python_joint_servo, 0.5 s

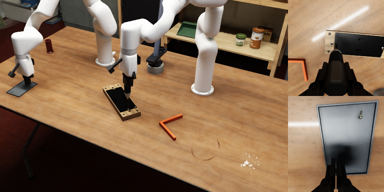R joints -28 21 2 124 2 32 -26, 510 -551 44, 5 0 -100, -3 -100 0, 2. L joints 57 -3 -23 125 -1 54 4, 442 77 202, 5 -3 -100, -51 -86 0, 30. Camera 1548 773 1049, -71 -39 -58, -48 88 0
right.servo_j([-0.489, 0.365, 0.027, 2.165, 0.026, 0.567, -0.459])
right.gripper.move(0.002)
left.servo_j([0.988, -0.056, -0.399, 2.190, -0.026, 0.944, 0.074])
left.gripper.move(0.030)

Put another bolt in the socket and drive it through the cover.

right.servo_j([-0.472, 0.277, 0.033, 2.193, 0.048, 0.635, -0.408])
right.gripper.move(0.000)
left.servo_j([0.992, -0.063, -0.384, 2.083, -0.022, 1.059, 0.000])
left.gripper.move(0.000)
